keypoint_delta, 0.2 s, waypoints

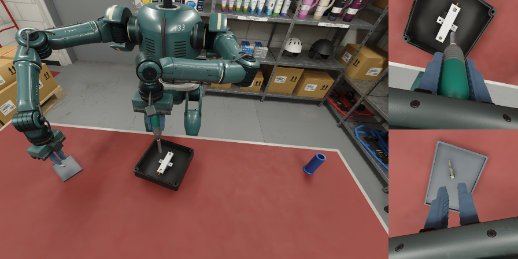R -509 620 417, 0 100 0, 17 0 99, 14. L -105 423 430, 0 100 0, -100 0 8, 30. Base. Camera 677, 4 71 70, 100 -5 0

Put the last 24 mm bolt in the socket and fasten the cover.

R501506500500500501500500501 L500499500529500498471501502 B500500500
